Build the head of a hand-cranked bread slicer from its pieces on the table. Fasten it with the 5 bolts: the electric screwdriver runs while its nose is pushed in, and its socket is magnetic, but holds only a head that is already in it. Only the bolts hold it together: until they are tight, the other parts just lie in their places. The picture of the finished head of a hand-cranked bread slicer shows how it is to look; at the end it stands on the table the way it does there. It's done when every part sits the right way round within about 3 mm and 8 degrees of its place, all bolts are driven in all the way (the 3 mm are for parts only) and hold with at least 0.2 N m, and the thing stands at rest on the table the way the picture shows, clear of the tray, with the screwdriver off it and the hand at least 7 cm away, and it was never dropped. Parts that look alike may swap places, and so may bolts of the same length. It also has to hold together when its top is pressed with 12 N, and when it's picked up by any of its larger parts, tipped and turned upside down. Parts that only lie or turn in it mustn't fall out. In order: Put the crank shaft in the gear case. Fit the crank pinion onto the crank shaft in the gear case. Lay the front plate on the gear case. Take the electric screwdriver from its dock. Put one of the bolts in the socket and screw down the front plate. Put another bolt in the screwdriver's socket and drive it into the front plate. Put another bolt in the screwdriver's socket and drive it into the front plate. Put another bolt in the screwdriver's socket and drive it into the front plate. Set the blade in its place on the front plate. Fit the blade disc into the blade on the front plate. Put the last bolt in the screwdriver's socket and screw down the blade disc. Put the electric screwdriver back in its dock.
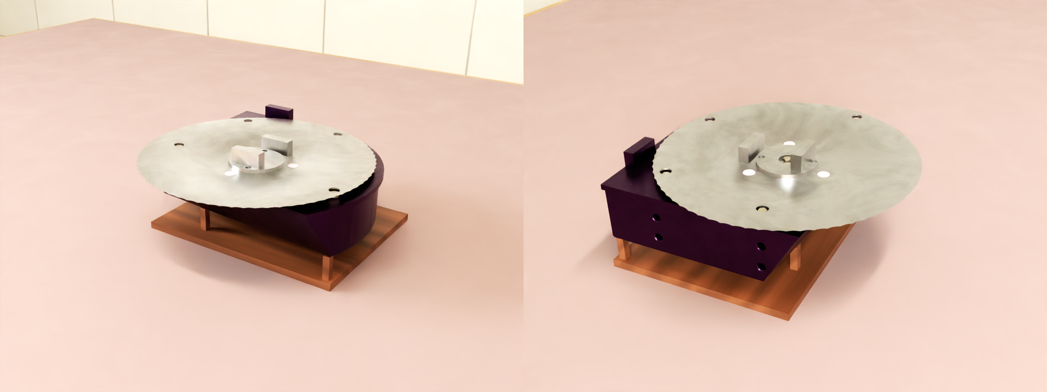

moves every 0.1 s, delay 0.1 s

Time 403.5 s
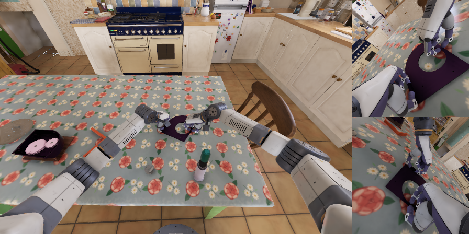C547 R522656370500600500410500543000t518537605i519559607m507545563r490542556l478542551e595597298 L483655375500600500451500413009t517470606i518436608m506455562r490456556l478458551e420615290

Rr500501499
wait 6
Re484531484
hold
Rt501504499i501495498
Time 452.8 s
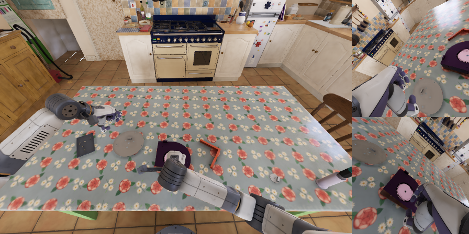C547 R496652314502600498506502600010t518529607i518564608m507544574r490540566l479539559e570631268 L425620350501600500454501411021t516478607i517428608m506457574r490460566l479461559e373593262

L454478490499472500500
L457480492500474501500
L467485494500480501500
L479490496499487500500
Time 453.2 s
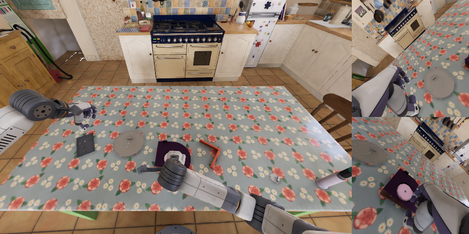C547 R496652314502600498506502600010t518529607i518564608m507544574r490540566l479539560e570631268 L406612346500600500492500400021t516478607i517428608m506457574r490460566l479461559e365582251

L490496498499494500500
hold
hold
hold
hold
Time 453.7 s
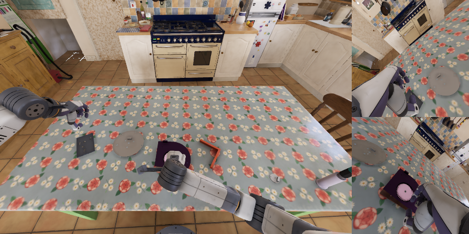C547 R496652314502600498506502600010t518529607i518564608m507544574r490540566l479539560e570631268 L402610345500600500500500400021t516478607i517428608m506457574r490460566l479461559e364578249

hold
B500498500
B500492500
B500485500
B500477500
B500469500
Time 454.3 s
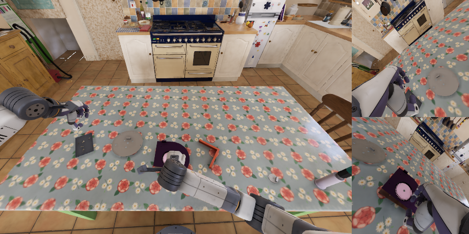C547 R496652314502600498506502600010t518529607i518564608m507544574r490540566l479539559e571631268 L403610345501600500500500400021t516478607i517428608m506457574r490460566l479461559e365578249

B500462500
B500456500
B500450500
B500444501
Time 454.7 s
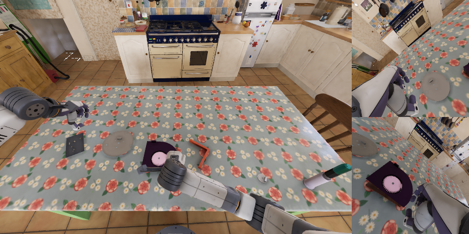C547 R496652314502600498506502600010t518529607i518564608m507544574r490540566l479539560e570631268 L402610345500600500500500400021t516478607i517428608m506457574r490460566l479461559e364578249

B500440501
B500435500
B500433500
B500430500
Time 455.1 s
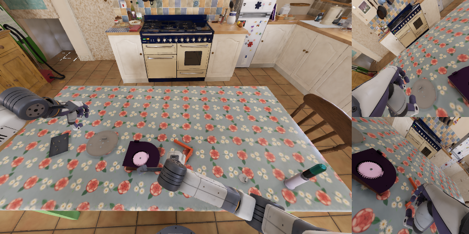C547 R496652314502600498506502600010t518529607i518564608m507544574r490540566l479539559e570631268 L402610345500600500500500400021t516478607i517428608m506457574r490460566l479461559e364578249

B500429501
B500429501
B500429500
B500429500
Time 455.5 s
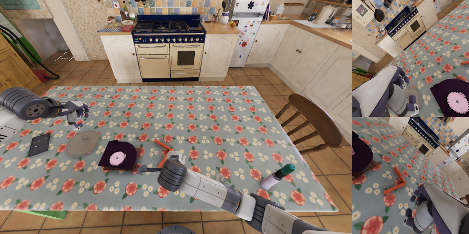C547 R496652314502600498506502600010t518529607i518564608m507544574r490540566l479539559e569631268 L402610345500600500500500400021t516478607i517428608m506457574r490460566l479461559e364578249

B500430500
B500434500
B499437500
B499441501
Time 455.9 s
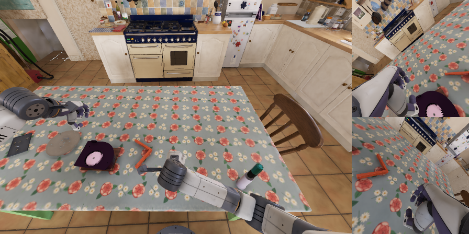C547 R496652314501600498506502600010t518529607i518564608m507544574r490540566l479539560e569631268 L402610345500600500500500400021t516478607i517428608m506457574r490460566l479461559e363578249

B500445501
B500451500
B500459500
B500465500
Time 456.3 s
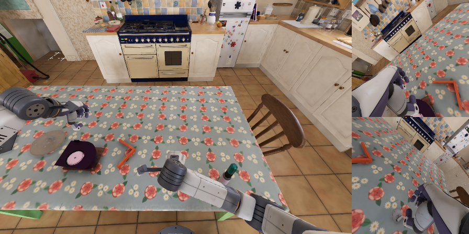C547 R496652314501600498506502600010t518529607i518564608m507544574r490540566l479539560e569631268 L402610345500600500500500400021t516478607i517428608m506457574r490460566l479461559e363578249

B500472500
B500479500
L499500500 B500487500
hold
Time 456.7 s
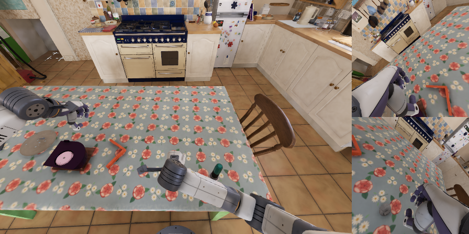C547 R496652314501600498506502600010t518529607i518564608m507544574r490540566l479539560e569631268 L402610345500600500500500400021t516478607i517428608m506457574r490460566l479461559e363578249

hold
hold
hold
hold
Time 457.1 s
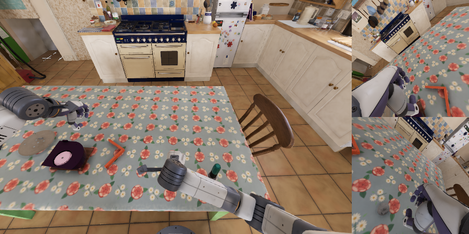C547 R496652314502600498506502600010t518529607i518564608m507544574r490540566l479539559e570631268 L402610345500600500500500400021t516478607i517428608m506457574r490460566l479461559e364578249

hold
hold
hold
hold
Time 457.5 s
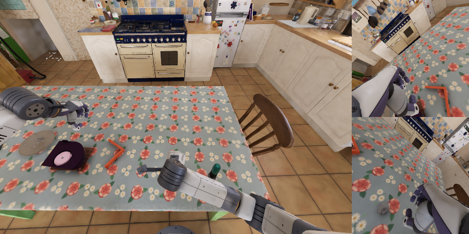C547 R496652314502600498506502600010t518529607i518564608m507544574r490540566l479539560e569631268 L402610345500600500500500400021t516478607i517428608m506457574r490460566l479461559e363578249

hold
hold
hold
Rt502501500
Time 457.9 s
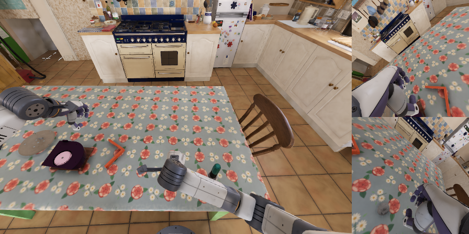C547 R496652314502600498506502600010t518529607i518564608m507544574r490540566l479539559e569631268 L402610345500600500500500400021t516478607i517428608m506457574r490460566l479461559e364578249

Rt520511503i500504499m499502506r500500503
Rt540527498i502509499m498510517r499503512l499501506
Rt545544486i503513498m498525530r498515527l495507517
Rt530553472i505512498m498533527r497532534l491520527
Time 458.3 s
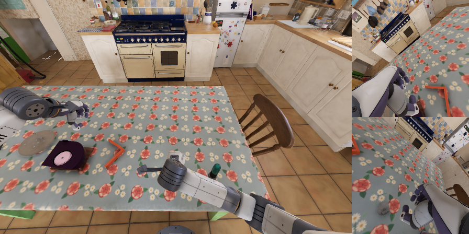C547 R496652314502600498506502600004t537538610i518568607m507546581r490540570l479539561e570631268 L402610345500600500500500400021t516478607i517428608m506457574r490460566l479461559e364578249

Rt509543473i503508498m499530519r497533526l493527524
Rt499524483i503504499m501517508r499521512l494522515
Rt497510492m501509503r499512504l494511505
Rt498505496r500505501l497505501
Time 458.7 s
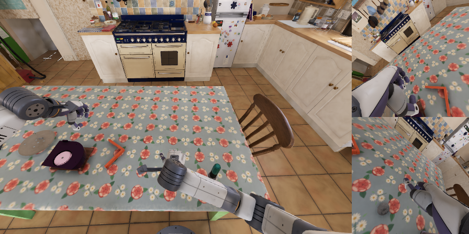C547 R496652314502600498506502600000t567592582i522580605m504581610r487573605l471564590e570631268 L402610345500600500500500400021t516478607i517428608m506457574r490460566l479461559e364578249

Rt498502500l498502500
hold
hold
hold
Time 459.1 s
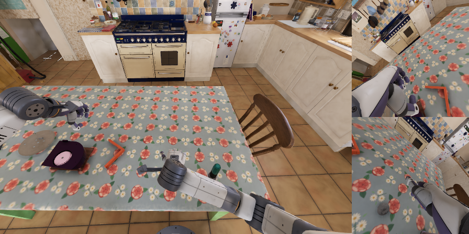C547 R496652314502600498506502600000t565596580i523581605m505584611r487578606l468568591e570631268 L402610345500600500500500400021t516478607i517428608m506457574r490460566l479461559e364578249

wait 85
R500494503501501503500
R501485508503502508500
R503475514505504514500
R505468520507505521500
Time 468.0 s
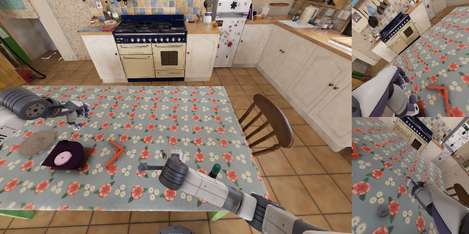C547 R496649315497600500507500600000t565596580i523581605m505584611r487578606l468568591e571631268 L402610345500600500500500400021t516478607i517428608m506457574r490460566l479461559e364578249

R509467523508506526500
R513471524510506529500e533498481
R517475522510505530500
R520477519510503531500
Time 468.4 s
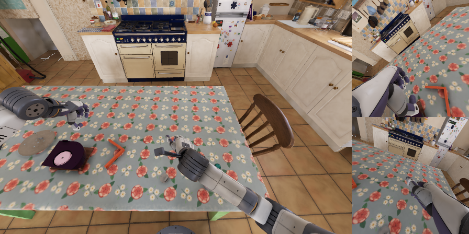C547 R498636325463592513517493598000t565596580i524581605m505584611r487578606l468568591e580631263 L402610345500600500500500400021t516478607i517428608m506457574r490460566l479461559e364578249

R523476513510501531500
R525473507510499531500e545485463
R527471499510495531500
R528470490509492530500
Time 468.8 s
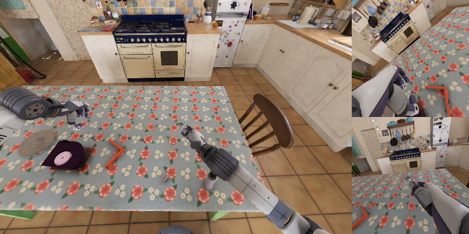C547 R506624332428565525523489597000t565596580i524581605m505584611r487578606l468568591e598627249 L402610345500600500500500400021t516478607i517428608m506457574r490460566l479461559e364578249

R529472482507488529500
R527474475506484527500
R526479471504482525500
R524486467502480522500
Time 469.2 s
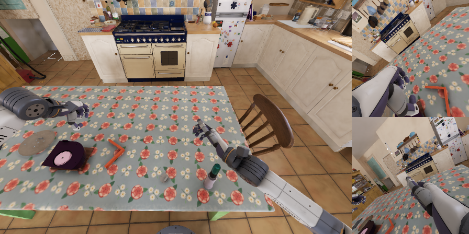C547 R517611324405527515511485598000t565596580i524581605m505584611r487578606l468568591e619611238 L402610345500600500500500400021t516478607i517428608m506457574r490460566l479461559e364578249

R523495465501479519500e535443512
R522503467500479515500
R518508471499482511500
R513508477499486507500
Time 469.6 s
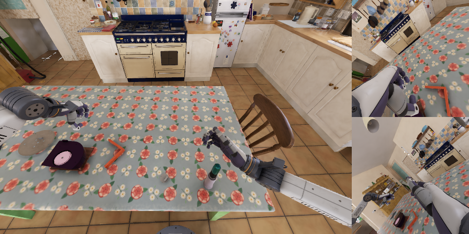C547 R526606309401500487488483598000t565596580i524581605m505584611r487578606l468568591e634588241 L402610345500600499500499400021t516478607i517428608m506457574r490460566l479461559e364578249

R506506486499491504500
R502504494
hold
hold
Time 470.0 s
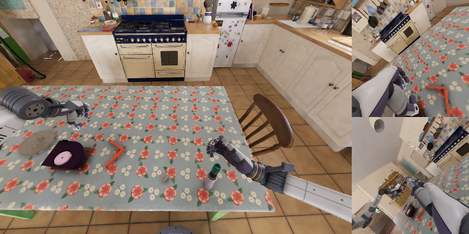C547 R530608303404492474476483596000t565596580i524581605m505584611r487578606l468568591e636584242 L402609345500600500500500400021t516478607i517428608m506457574r490460566l479461559e364578249

R500500500
hold
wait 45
R500506500
R500516500
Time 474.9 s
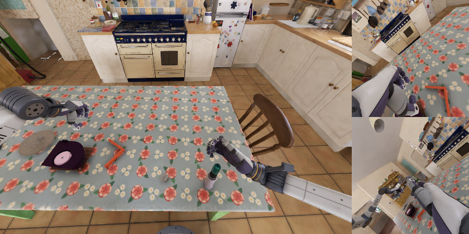C547 R530608303404492474475483595000t565596580i524581605m505584611r487578606l468568591e636584242 L402609345500600500500500400021t516478607i517428608m506457574r490460566l479461559e364578249

R500525500
R500530500
R501530500
R501529499
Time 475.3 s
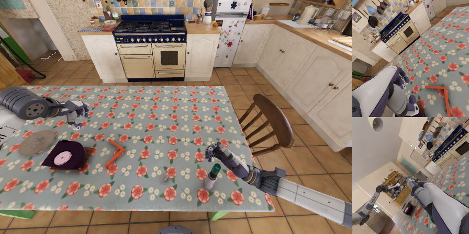C547 R530619302404492474475483595000t565596580i524581605m505584611r487578606l468568591e633590242 L402609345500600500500500400021t516478607i517428608m506457574r490460566l479461559e364578249

R500528498
R499527498
R498521498
R496513497
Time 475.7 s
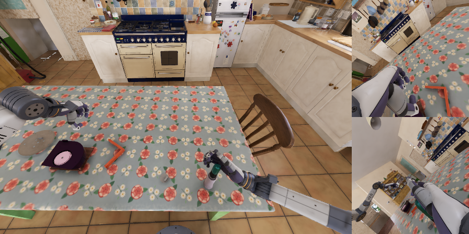C547 R530630302404492474475483595000t565596580i524581605m505584611r487578606l468568591e630597243 L402609345500600500500500400021t516478607i517428608m506457574r490460566l479461559e364578249

R495509495500500500500
R496507494
R497504495
hold
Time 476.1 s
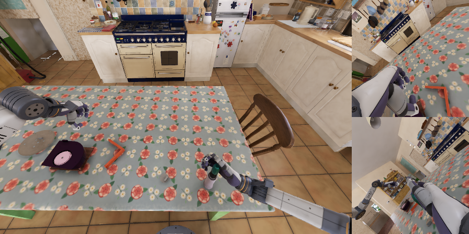C547 R529634300404492474475483595000t565596580i524581605m505584611r487578606l468568591e628600242 L402609345500600500500500400021t516478607i517428608m506457574r490460566l479461559e364578249

hold
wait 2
Rt500499500
Ri499487493m500485493r501486492l502489493
R500501500t500500499
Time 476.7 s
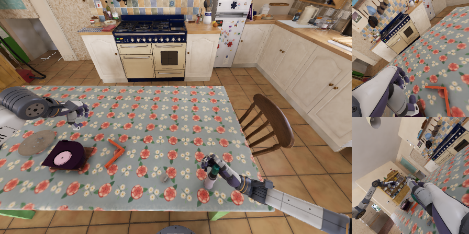C547 R528634299404492474475483595000t564596580i524581605m505584611r487578606l468568591e628600242 L402609345500600500500500400021t516478607i517428608m506457574r490460566l479461559e364578249

Rt500501500i499488492m500486492r501487492l501490493
R500500500t500501500i500497498m500497498r500497498l500498498
Rt499501500i500498498m500497498r500498498l500498498
Rt499500500i500498498m500497498r500498498
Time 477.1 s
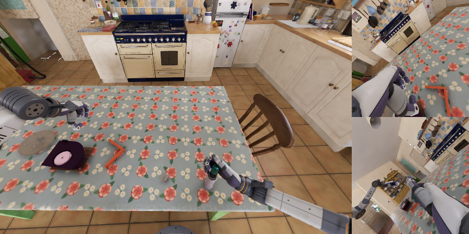C547 R528634299404492474475483595000t565596580i522567597m505569603r488563597l470557583e628600242 L402609345500600500500500400021t516478607i517428608m506457574r490460566l479461559e364578249

Ri500497498l500498498
Rt499500500i500497498m500497497r500497498l500498498
Rt496502500i500497497m500497497r500497497
Rt495502499m500497497l500498498
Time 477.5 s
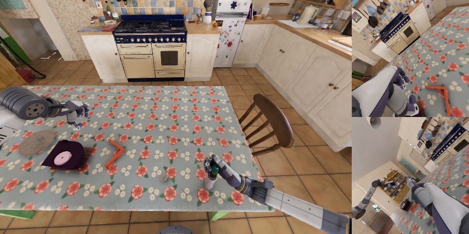C547 R528634299404492474475483595000t564596580i523564595m505566600r488561595l470555581e628600242 L402609345500600500500500400021t516478607i517428608m506457574r490460566l479461559e364578249

Ri500498498
Rt496501499r500499499
Rt496502499i500499499m500499499r500499499
Ri500499499
Rt498501500i500499499m500499499r500499499
Rt501500500i500499499m500499499
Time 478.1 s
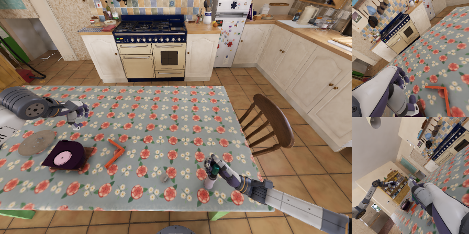C547 R528634299404492474475483595000t557599578i523561591m505562597r488558591l470554580e628600242 L402609345500600500500500400021t516478607i517428608m506457574r490460566l479461559e364578249

Rt504498501i500499499m500499499r500499499
Rt506497501i500499499m500499499r500499499
Rt506497501i500498498m500498497r500498498l501499498
Ri500498497m500497497r500498497
Ri500497496m500497496r500497497l500498498
Ri500497496m500497495r500497496l500498498
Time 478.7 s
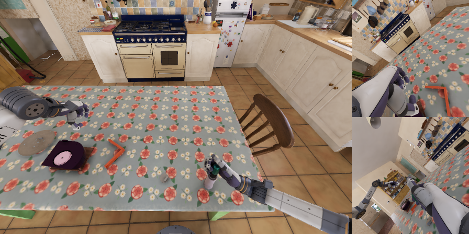C547 R528634299404492474475483595000t564596579i523559589m505560594r488556589l471554579e628600242 L402610345500600500500500400021t516478607i517428608m506457574r490460566l479461559e364578249

Ri500497496m500497495r500497496l500498498
hold
Ri500498497m500498496r500498497
Ri499498497m500498496r500498497
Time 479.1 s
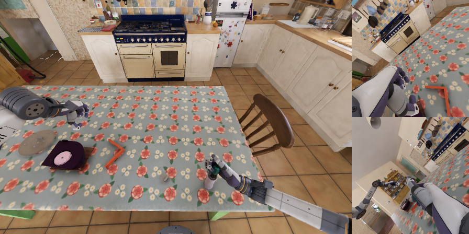C547 R528634299404492474475483595000t565595579i523556586m505556588r488552584l471552578e628600242 L402610345500600500500500400021t516478607i517428608m506457574r490460566l479461559e364578249

Rm500498496r500498497
Ri499498497m500498496r500498497
Rm500498496r500498497
R502500500i500498497
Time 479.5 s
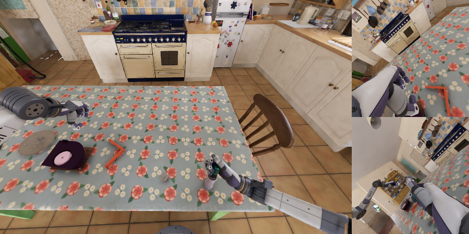C547 R528634299404492474475483595000t565595579i523555585m505554584r488550581l471552578e628600242 L402610345500600500500500400021t516478607i517428608m506457574r490460566l479461559e364578249

R502493500i500498497m500498496r500499497
R503484500r500499497l500499499
R502477501i500498497r500499497
R500472501i500498497m500499496r500499497l500499499
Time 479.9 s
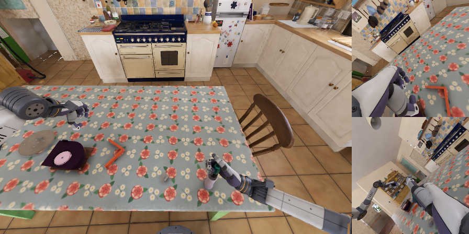C547 R528631299404491474475483595000t565595579i522554584m505552582r488549580l471551577e629599242 L402610345500600499500499400021t516478607i517428608m506457574r490460566l479461559e364578249

R498464500i500498497r500499497
R499457499i500498497m500499496r500499497l500499499
R500454498i500498496m500499496r500499497l500499499
R502456498m500499496
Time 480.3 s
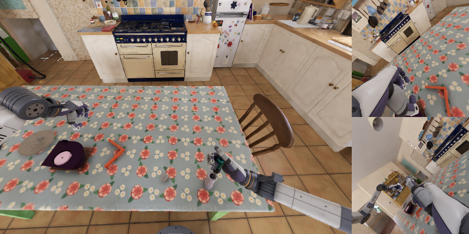C547 R528617299404491474475483595000t565595579i522552583m505551580r488548578l471550576e633591241 L402610345500600500500500400021t516478607i517428608m506457574r490460566l479461559e364578249

R502464499m500499496r500499497l500499499
R500475500i500498496m500499496l500499499
R499486501m500499496r500499497l500499499
Rr500499497l500499499
